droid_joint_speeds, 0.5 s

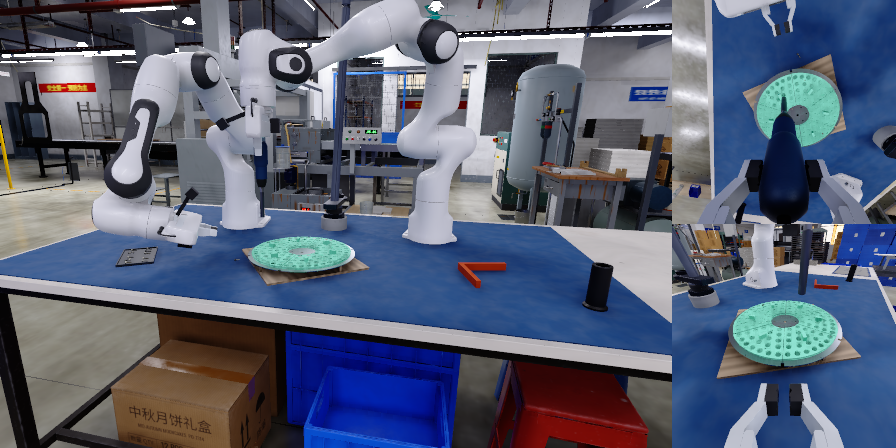R joints -9 37 5 117 54 91 23, 500 -224 103, -46 86 -21, 88 47 0, 9. L joints -7 19 61 107 -19 65 -13, 460 -94 319, 0 0 -100, -97 -26 0, 36. Camera 1406 326 380, -95 -21 -24, -22 97 1

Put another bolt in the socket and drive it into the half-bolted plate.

[0.19, -0.18, -0.06, 0.07, -0.33, -0.31, 0.01, 0.88, -0.43, -1.17, -0.06, 0.73, 1.14, -0.17, -1.03, 0.67]
